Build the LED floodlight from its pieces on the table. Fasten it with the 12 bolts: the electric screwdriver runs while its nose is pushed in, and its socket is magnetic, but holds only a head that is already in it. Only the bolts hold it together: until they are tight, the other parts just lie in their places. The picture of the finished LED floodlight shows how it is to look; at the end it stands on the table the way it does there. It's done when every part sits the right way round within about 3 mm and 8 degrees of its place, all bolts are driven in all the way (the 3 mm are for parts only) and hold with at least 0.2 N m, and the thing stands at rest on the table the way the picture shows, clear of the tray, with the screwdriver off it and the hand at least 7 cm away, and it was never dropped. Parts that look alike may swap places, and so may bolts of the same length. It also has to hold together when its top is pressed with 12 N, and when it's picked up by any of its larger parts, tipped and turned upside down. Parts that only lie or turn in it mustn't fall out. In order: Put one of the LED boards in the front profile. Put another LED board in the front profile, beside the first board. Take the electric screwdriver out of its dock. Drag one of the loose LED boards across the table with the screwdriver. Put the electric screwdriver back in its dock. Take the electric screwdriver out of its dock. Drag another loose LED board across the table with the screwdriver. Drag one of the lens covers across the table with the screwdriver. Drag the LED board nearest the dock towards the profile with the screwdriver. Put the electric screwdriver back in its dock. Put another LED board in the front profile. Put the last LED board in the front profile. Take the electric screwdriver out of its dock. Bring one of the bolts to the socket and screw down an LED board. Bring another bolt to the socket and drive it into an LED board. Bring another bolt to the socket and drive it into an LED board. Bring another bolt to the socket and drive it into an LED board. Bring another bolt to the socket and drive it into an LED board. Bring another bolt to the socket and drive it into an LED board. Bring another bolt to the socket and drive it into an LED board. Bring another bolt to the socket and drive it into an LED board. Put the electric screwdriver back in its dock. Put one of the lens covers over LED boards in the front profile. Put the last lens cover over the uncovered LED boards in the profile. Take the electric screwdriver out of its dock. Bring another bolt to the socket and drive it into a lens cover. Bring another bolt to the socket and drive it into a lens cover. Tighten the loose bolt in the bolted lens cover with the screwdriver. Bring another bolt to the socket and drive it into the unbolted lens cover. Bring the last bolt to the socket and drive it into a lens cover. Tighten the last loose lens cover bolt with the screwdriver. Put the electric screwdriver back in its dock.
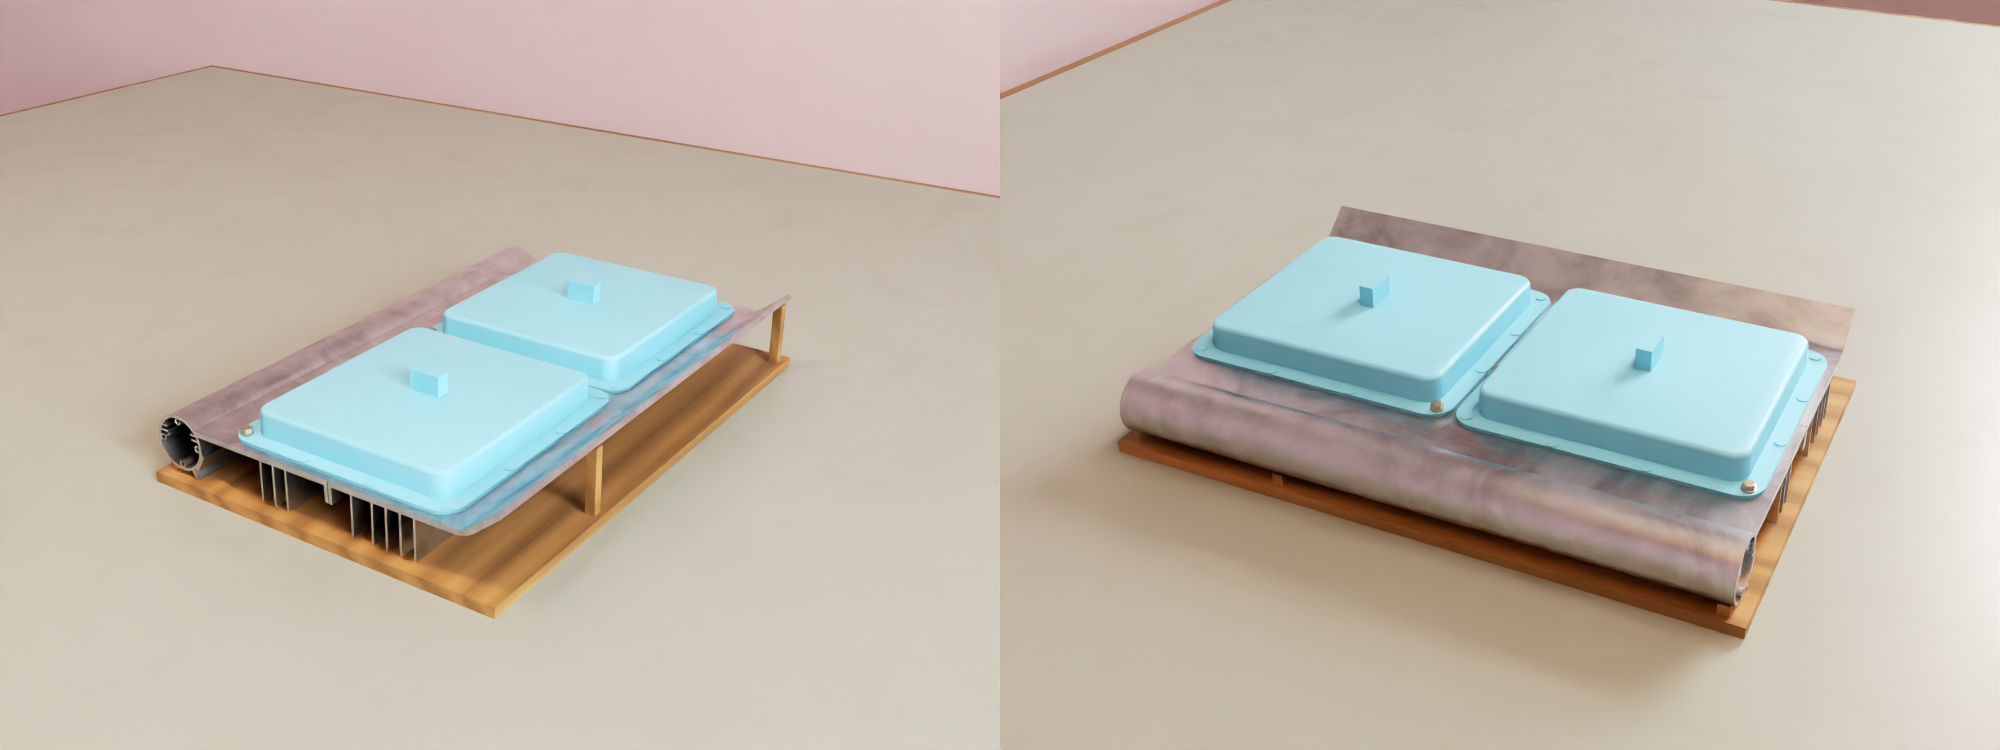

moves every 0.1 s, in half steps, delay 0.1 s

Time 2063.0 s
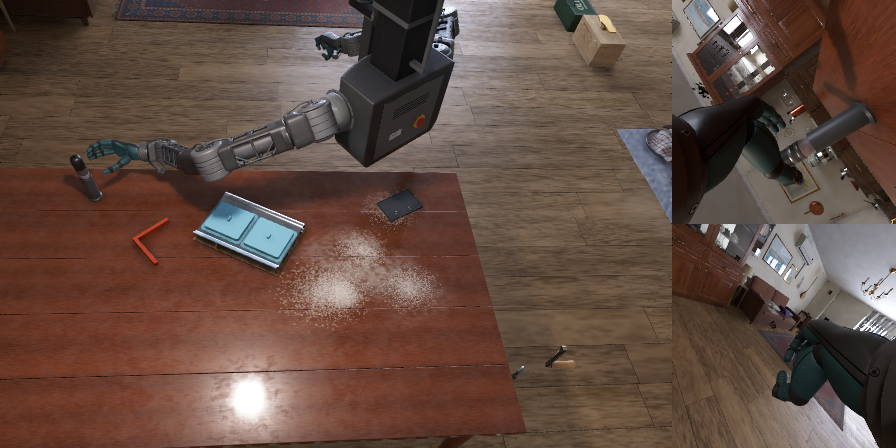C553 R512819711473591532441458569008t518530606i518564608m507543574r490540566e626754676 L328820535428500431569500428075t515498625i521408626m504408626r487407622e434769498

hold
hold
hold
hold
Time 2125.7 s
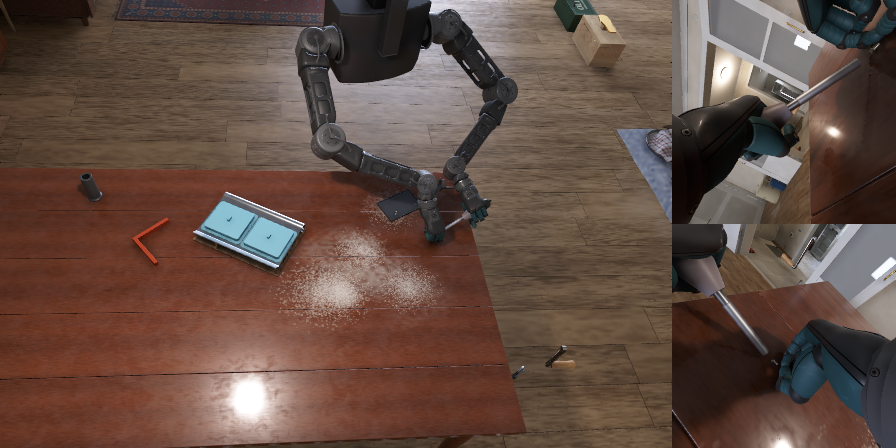C553 R617856502500600500542500409000t517539606i520550607m507544570r490540562e519782538 L660847512555573459497551586000t536440604i519466573m505467572r491470566e681789624

Rt501502499
Rm500501498
Rr500501499 L500500500
L500502500
L500504500m500491485
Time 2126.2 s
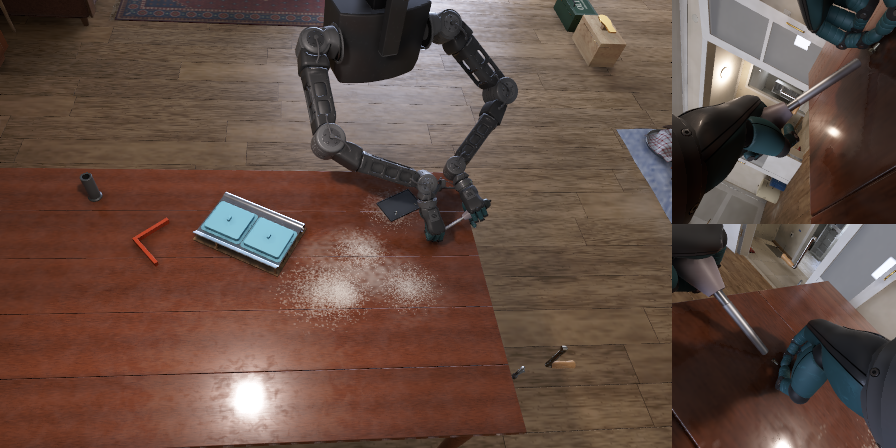C553 R617856502500600500542500409000t518539606i520550607m507545566r490542559e519782538 L661847512555573459497551586000t536440604i519466573m505467572r491470566e681789624

L500504500
L500504500
L498504501
L498504501
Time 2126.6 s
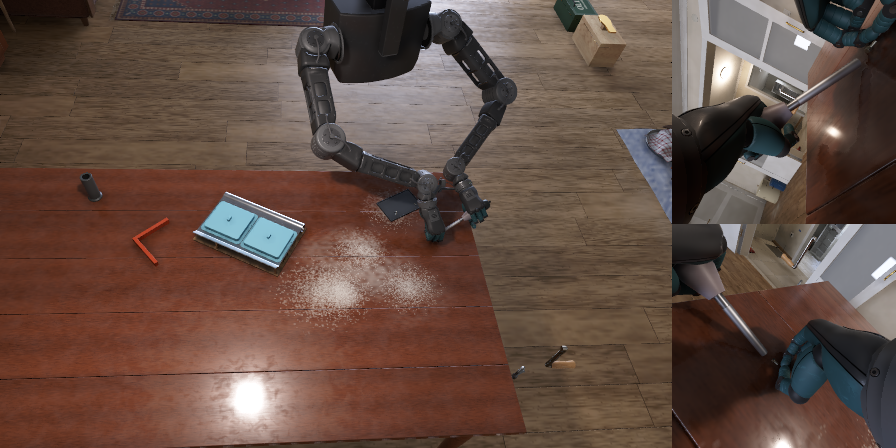C553 R617856502500600500542500409000t518539606i520550607m507545566r490542559e519782538 L660849512555573459497551586000t536440604i519466573m505467572r491470566e680790624

hold
L501504502
L501504502
Ri500498499 L501504502
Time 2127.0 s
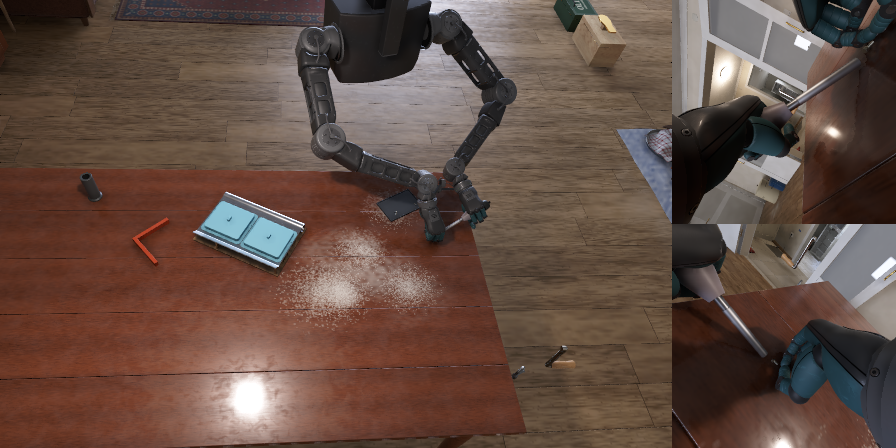C553 R617856502500600500542500409000t518539606i520550607m507545566r490542559e519782538 L660849512554573459497551586000t536440604i519466573m505467572r491470566e680790624

R500500500 L500500500m501491485
hold
hold
hold
hold
hold
Lm500491485
hold
hold
hold
hold
Lm499491485
hold
hold
hold
hold
hold
hold
hold
hold
Lm500491484
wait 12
Lm501490485
hold
hold
hold
hold
hold
Lm500491485
hold
hold
hold
Lm499490485
hold
Li502490485
Rt501507496i501493496m500499501r500499501 L498498501501498497500
Rt502515491i503487491 L494498501
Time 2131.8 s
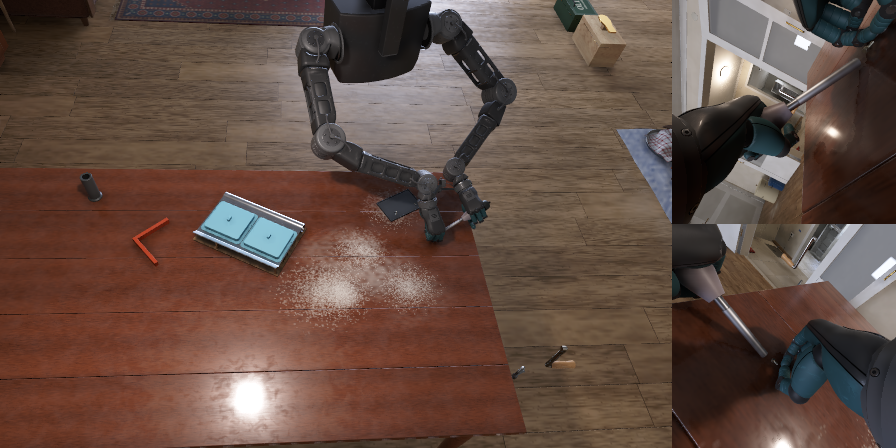C553 R617856502500600500542500409000t518539606i520550607m507545566r490542559e519782538 L660849512554573459497551586000t536440604i520466573m505467572r491470566e680790624

R501500502t503521486i504482486m500500499r500500499 L490498499502498495500
Rm500501498r500501498 L492500498
R504500503m500500497r500501498 L494502497
Rt503521485m500501498r500501498 L495504498i501490485
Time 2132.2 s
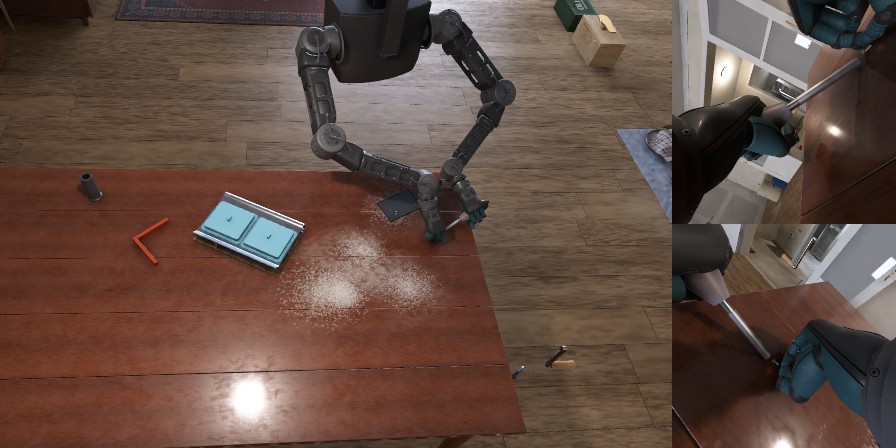C553 R617856502500600500542500409000t517540606i519550607m507545565r490542558e519782538 L659849512556573460496551586000t536440604i520466573m505467572r491470566e679791623

R504502503m500501498 L495504498m500491484
R501504502 L495504498
Rt504521485 L496504500501500497500
R498504501
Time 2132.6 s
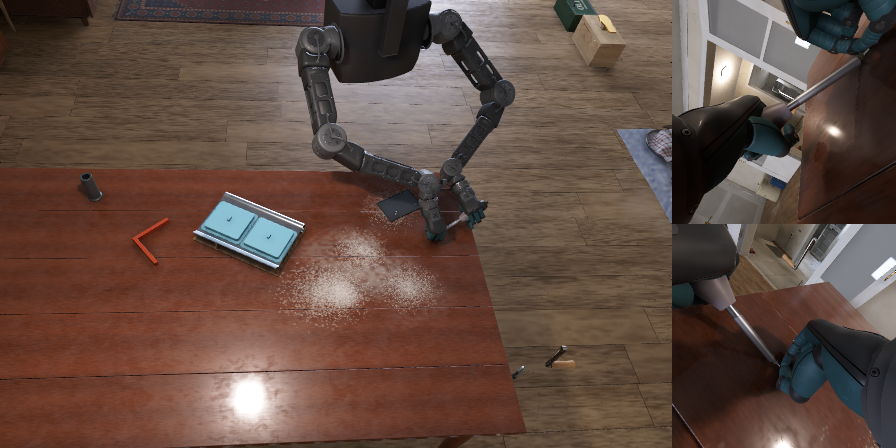C553 R618856502500600500542500409000t517540606i519550607m507545563r490543556e520782539 L658849511555573459496551586000t536440604i519466573m505467572r491470566e678791623

hold
Rr500500499
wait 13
Lm500490485
hold
hold
Lr498489487
hold
hold
hold
Lr499489487
hold
hold
hold
hold
hold
Lr500489487
hold
L498502501
L497502499
hold
L495502498
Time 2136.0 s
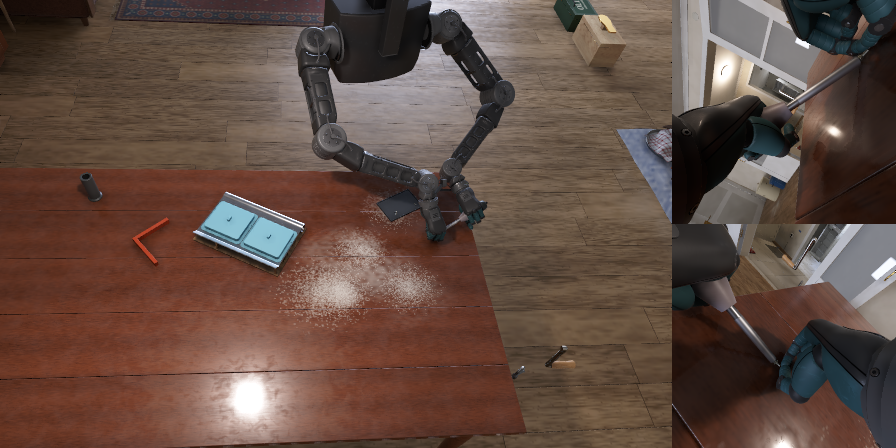C553 R618856502500600500542500409000t517540606i519550607m507545563r490543555e520782539 L658849511555573459496551586000t536440604i519466573m506467572r491470566e678791623

L492502498
hold
L495502498
hold
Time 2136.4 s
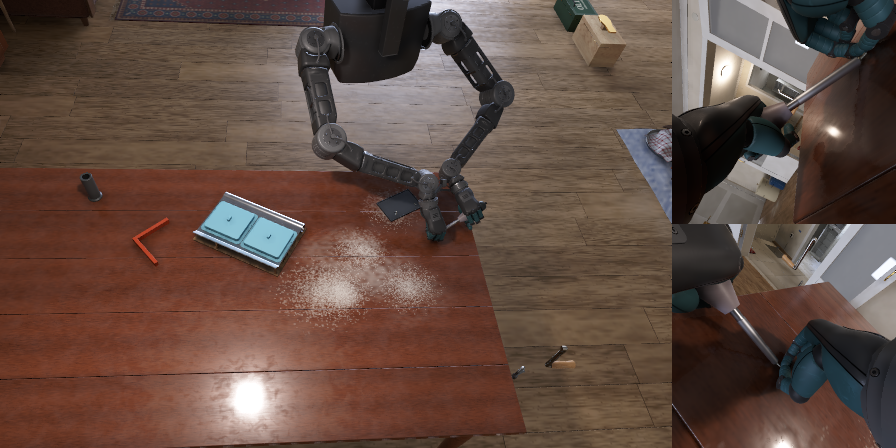C553 R618856502500600500542500409000t517540606i519550607m507545563r490543555e520782539 L657849511555573459496551586000t536440604i519466573m506467572r491470566e678791623

L495500498
L493498499
L493496499
L495496498r499489487
hold
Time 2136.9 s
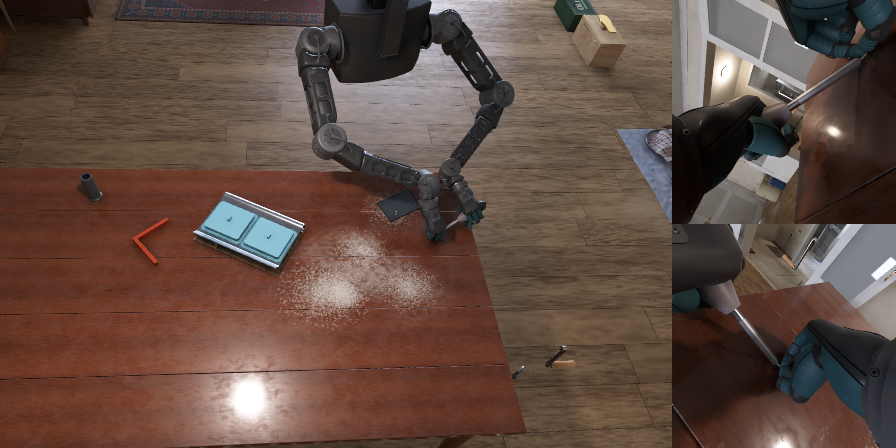C553 R618856502500600500542500409000t517540606i519550607m507545563r490543555e520782539 L657849511555573460496551586000t536440604i519466573m505467572r491470566e678791622

hold
Lm500491484
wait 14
Lr498489487
hold
hold
hold
Lr499489487
hold
hold
Lr500489487
hold
hold
hold
hold
hold
Lm500490485
hold
hold
hold
hold
hold
hold
hold
hold
hold
hold
hold
hold
hold
Lr499489487
hold
hold
hold
hold
hold
hold
hold
L496502497
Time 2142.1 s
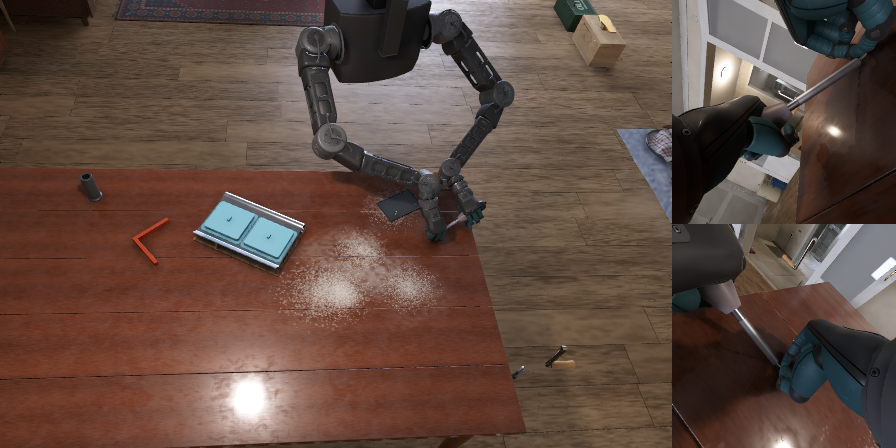C553 R618856502500600500542500409000t517540606i519550607m507545563r490543555e520782539 L657849511556573460496551586000t536440604i519466573m505467572r491470566e678791622

hold
L496504497
hold
hold
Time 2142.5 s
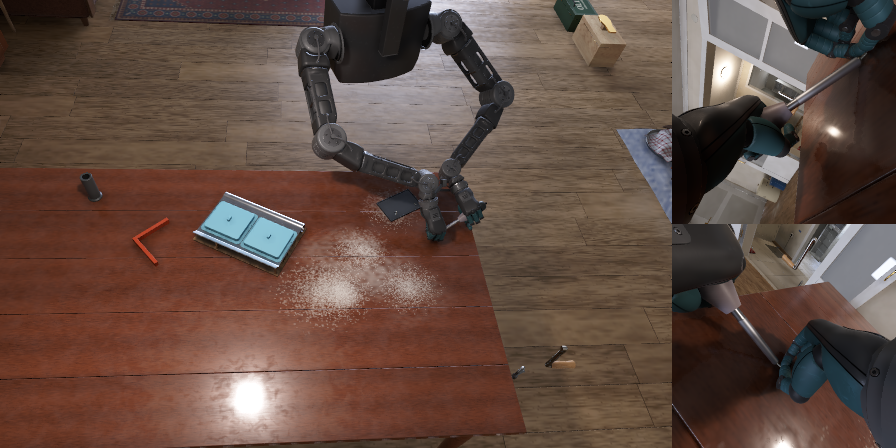C553 R618856502500600500542500409000t517540606i519550607m507545563r490543555e520782539 L657849511555573459496551586000t536440604i519466573m505467572r491470566e678791622

L496500497
hold
L496498497
hold
L496498497
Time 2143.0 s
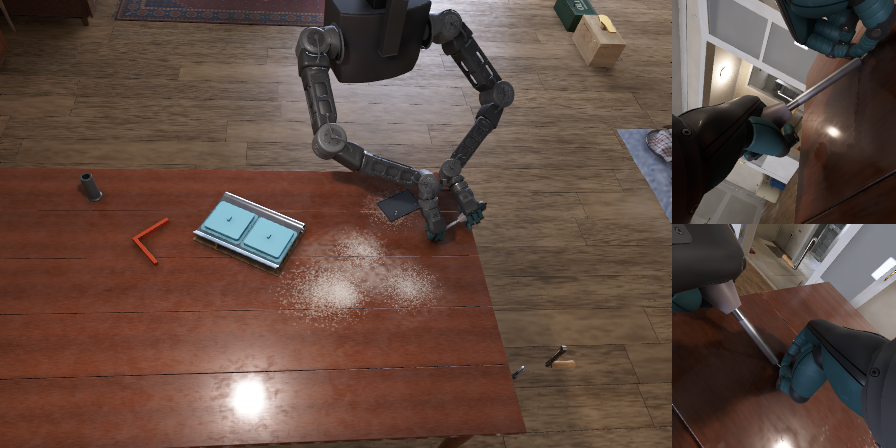C553 R618856502500600500542500409000t517540606i519550607m507545563r490543555e520782539 L657849511555573459497551586000t536440604i519466573m505467572r491470566e678791622

L494496497
hold
L496498497
hold
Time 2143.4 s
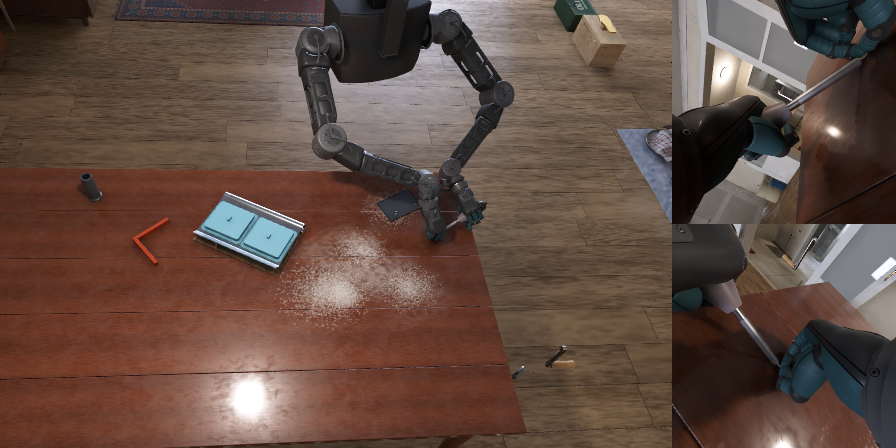C553 R618856502500600500542500409000t517540606i519550607m507545563r490543555e520782539 L657849510555573459497550586000t536440604i519466573m505467572r491470566e678791622

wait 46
Lr499489486
hold
hold
hold
L497498499
L499498498i502490485
hold
hold
L499498498
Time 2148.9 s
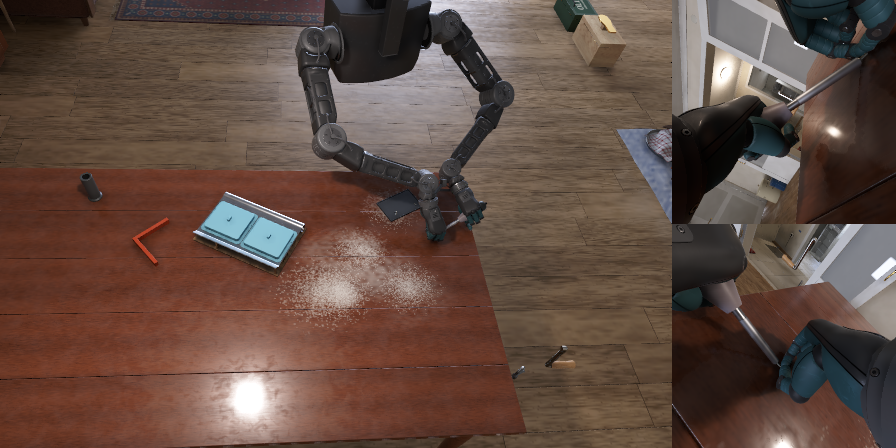C553 R618856502500600500542500409000t517540606i519550607m507545563r490543555e520782539 L657849510555573459497551586000t536440604i520466573m505467572r491470566e678791622

Lr499489487
hold
L497498499
Li501490485
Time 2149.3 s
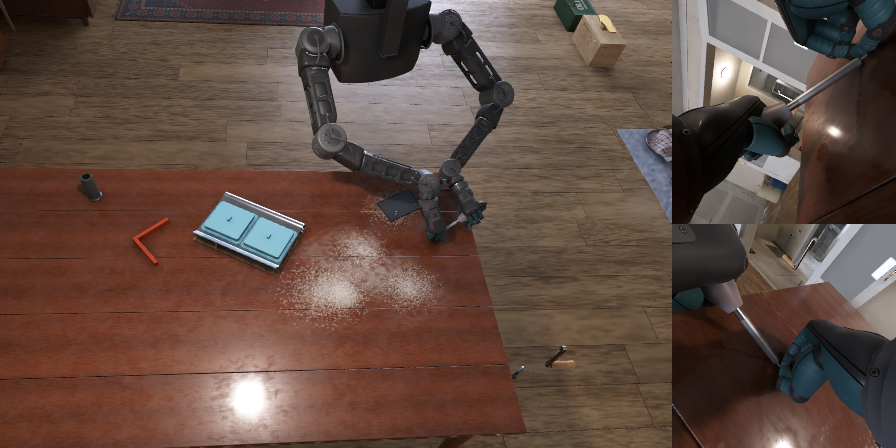C553 R618856502500600500542500409000t517540606i519550607m507545563r490543555e520782539 L657848510556572459497551586000t536440604i520466573m506467572r491470566e677791622

L497498499
L498498501
hold
hold
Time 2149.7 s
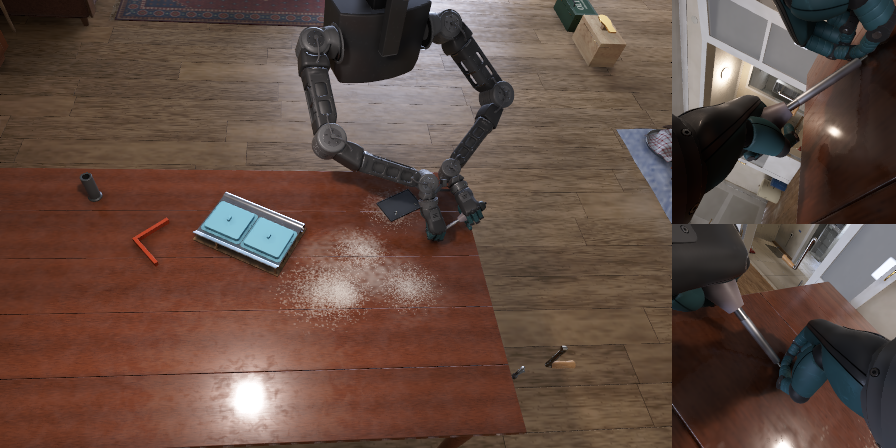C553 R618856502500600500542500409000t517540606i519550607m507545563r490543555e520782539 L656848510556572459497551586000t536440604i519466573m505467572r491470566e678791622

hold
hold
hold
hold
hold
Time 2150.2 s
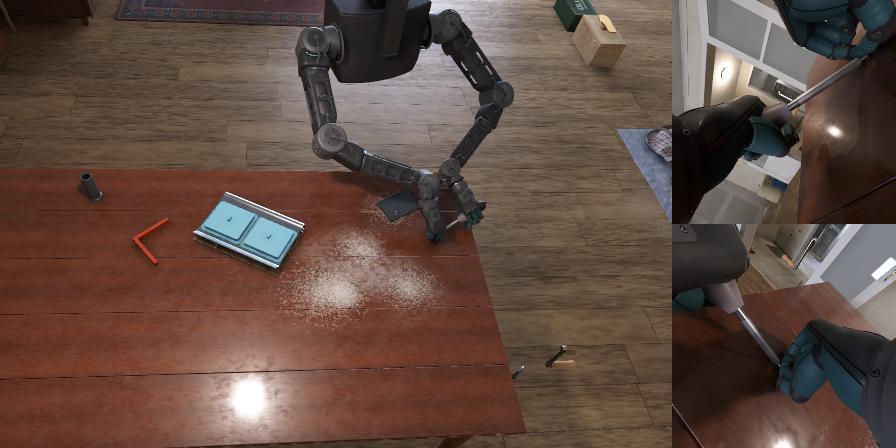C553 R618856502500600500542500409000t517540606i519550607m507545563r490543555e520782539 L656848510556572459497551586000t536440604i519466573m505467572r491470566e677791622

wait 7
Lr500489487
hold
hold
hold
Lr499489487
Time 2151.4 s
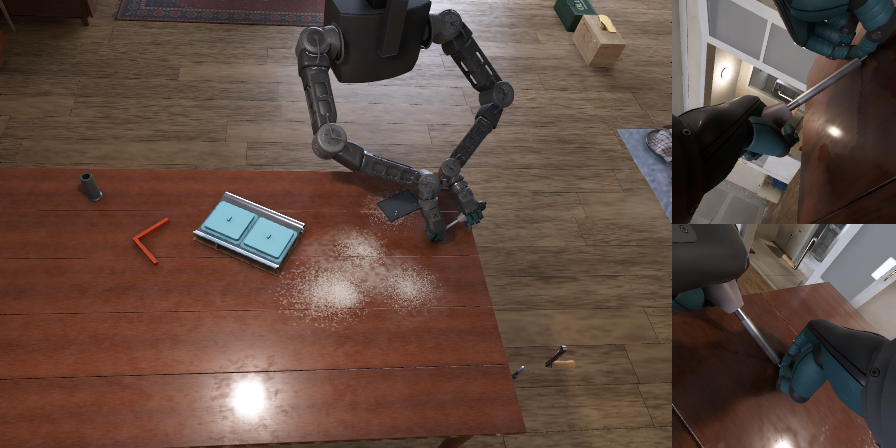C553 R618856502500600500542500409000t517540606i519550607m507545563r490543555e520782539 L656848510556572459497551586000t536440604i519466573m506467572r491470566e677791622

hold
Lm500491484
hold
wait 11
Lm500490485
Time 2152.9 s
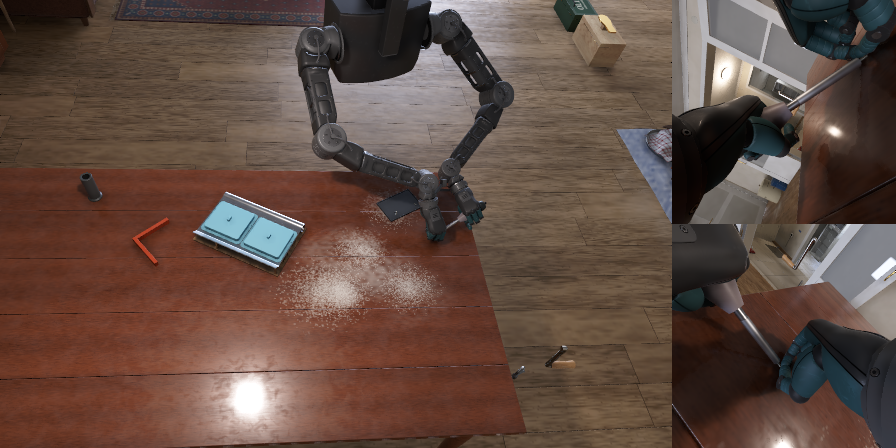C553 R618856502500600500542500409000t517540606i519550607m507545563r490543555e520782539 L656848510556572459497551586000t536440604i519466573m506467572r491470566e677791622

hold
hold
hold
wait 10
Lr498489488
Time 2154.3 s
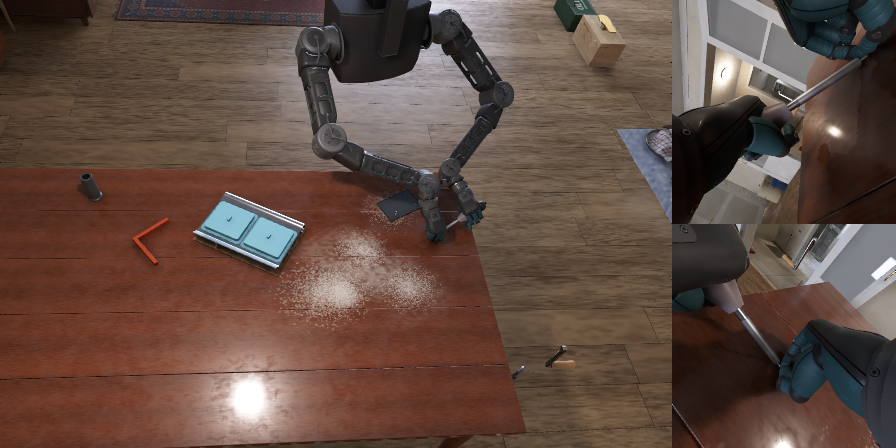C553 R618856502500600500542500409000t517540606i519550607m507545563r490543555e520782539 L656848510556572459497551586000t536440604i519466573m506467572r491470566e677791622

hold
hold
L503498501
L506496503r499489487
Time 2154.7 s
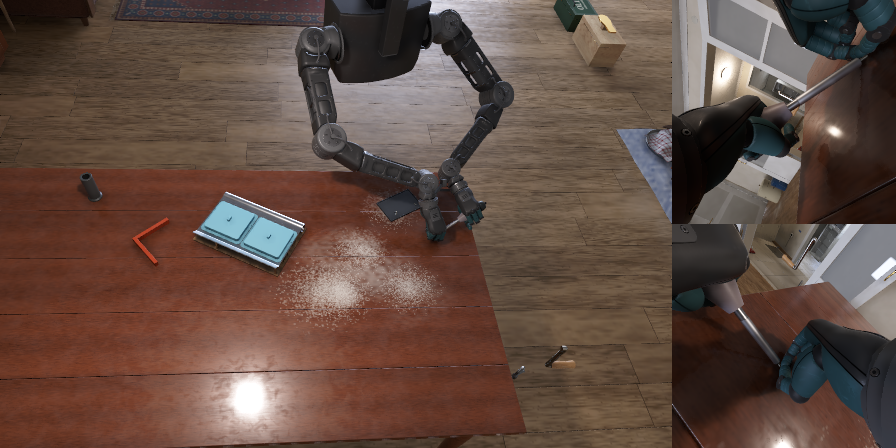C553 R618856502500600500542500409000t517540606i519550607m507545563r490543555e520782539 L657848510556572459497551586000t536440604i519466573m505467572r491470566e678791622

L512492505
L515488508
L521484509r500489487
L521484509
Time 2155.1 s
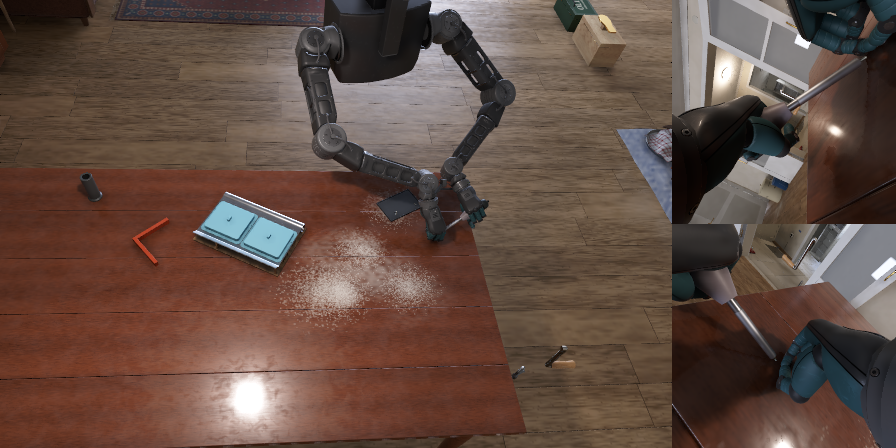C553 R618856502500600500542500409000t517540606i519550607m507545563r490543555e520782539 L659846512556572460497551586000t536440604i519466573m505467572r491470566e679790623

L513488507
hold
hold
L500498500
hold
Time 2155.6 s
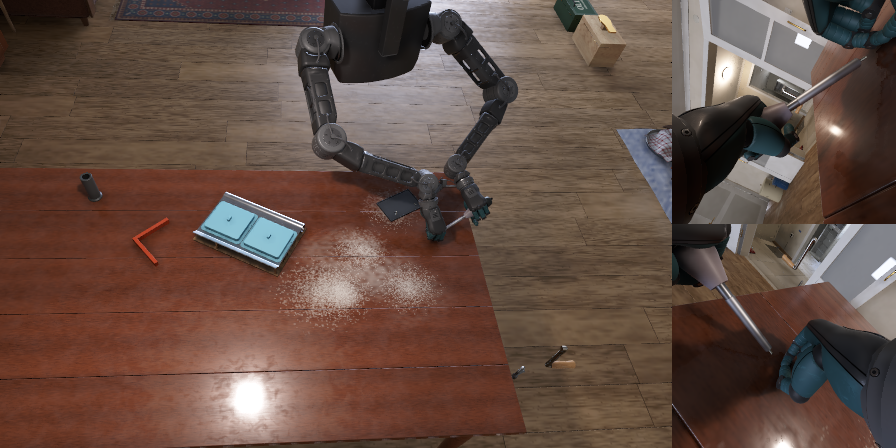C553 R618856502500600500542500409000t517540606i519550607m507545563r490543555e520782539 L662845513556572460497551586000t536440604i519466573m506467572r491470566e681789625

hold
hold
hold
hold
hold
Lr499489487
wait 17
R498494501 L504496503m499490485
R496476500 L513488507
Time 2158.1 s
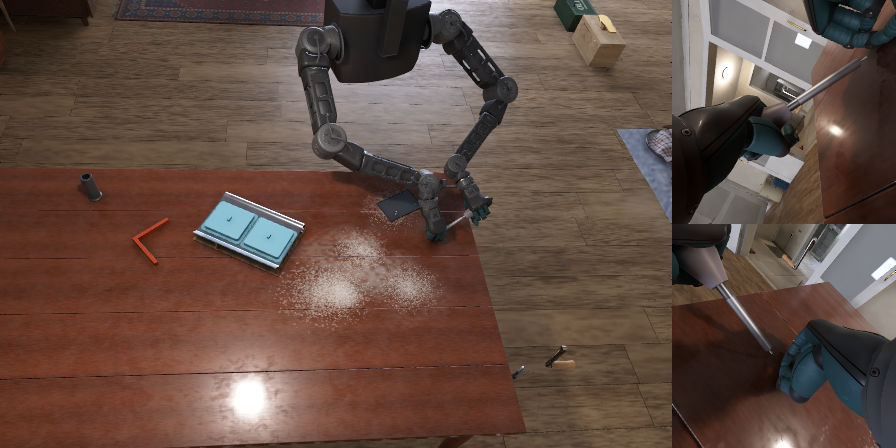C553 R618856502500600500542500409000t517540606i519550607m507545563r490543555e520782539 L662845513556572460497551586000t536440604i519466573m506467572r491470566e681789625

R484450491501500497500t503517489i504485489m500500499r500501499 L520470507501502497500e522476511
R466430480501502493500t503520487i504483487r500501500 L524446507501504493500
R445426470499504489500t503518488i504485488m500499500r500500501 L525426505501506490500r499489487
R431438465497504486500t502510493i502493494m500498503r500498505e411472482 L527412504502506487500m500490485
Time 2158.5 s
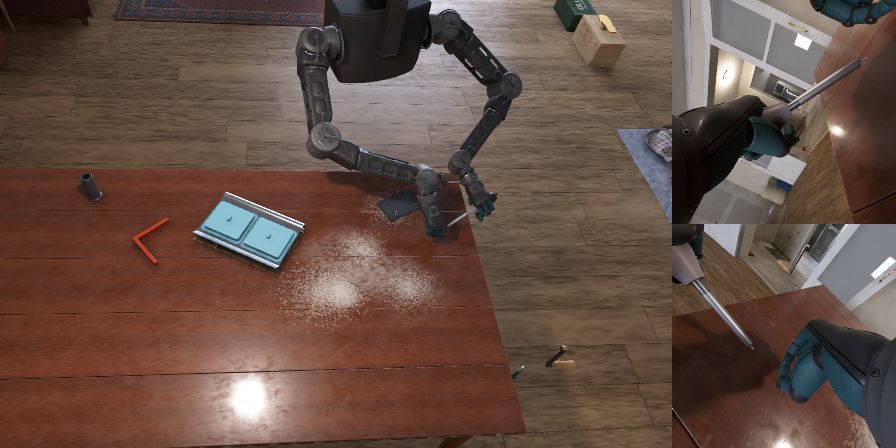C553 R612844500504600500541499409000t517541606i519550607m507545562r490544555e509778535 L666836514558570458501551586000t536440604i519466573m505467572r491470566e687783629

R420458457494504485500t501500498i500504499m499500506r500498506 L511414487504510482500
R412476447492506486500t500496500i499508500m499499511r500497508 L480430459504514473500
R405490447489506488500t500494501i499508501r500498507 L450446436505518468500e484490441
R402494449485506490500e410490515 L435456426504520466500
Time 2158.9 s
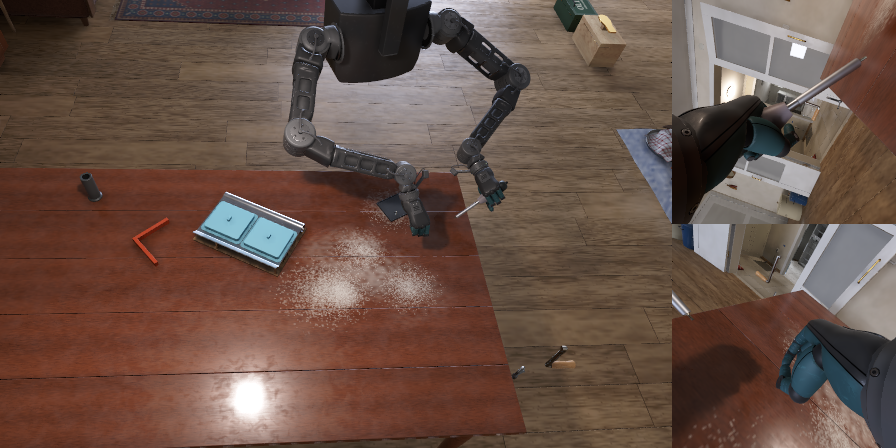C553 R598836491513599496538491408000t518540605i519554607m506544569r490541562e493775534 L667821511564562455514548587000t536440604i519466573m505467572r491470566e689778628

R405490454483506493500t500497501i499503501 L432460425504520466500
R407482459482504496500 L432464430504518466500i502490485
R408470464480504497500t500499500 L430466433504518466500e463488431
R412460468479504500500 L428466434504520466500m500490485
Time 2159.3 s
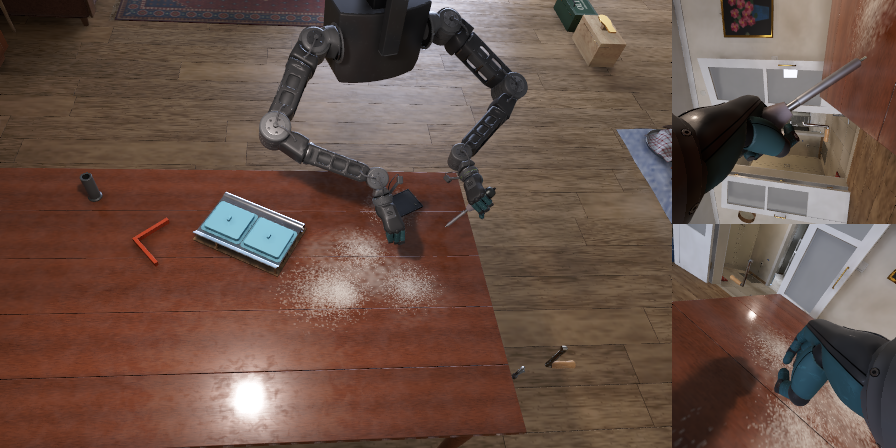C553 R575833480518597481533476409002t517535607i518560608m506543574r490540566e470772539 L651811493572544447540537584000t536440604i520466573m505467572r491470566e679776608

R419450471479502502500e433468523 L426466435504520466500
R423444476479502502500 L423470437505518468500
R430450481481502503500 L418474437505518468500e448478437
R448464487484500504500 L418476437505520468500
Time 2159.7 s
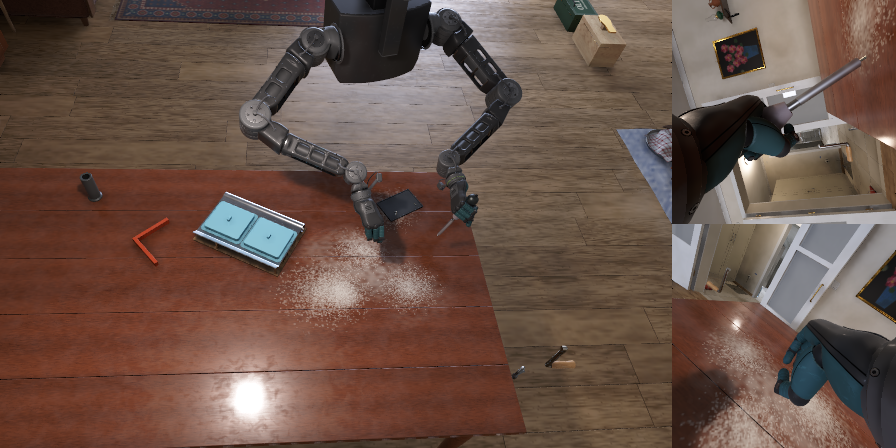C553 R557822474517593466531462413003t517534606i518560608m506543574r490540566e457765545 L635804479574526438559521578000t536440604i520466573m505467572r491470566e669772594

R470476491490500503500 L421476438503520469500
R489490497 L417476440503518469500e436474448
L424482448505516472500
L441484459505514479500m501490485
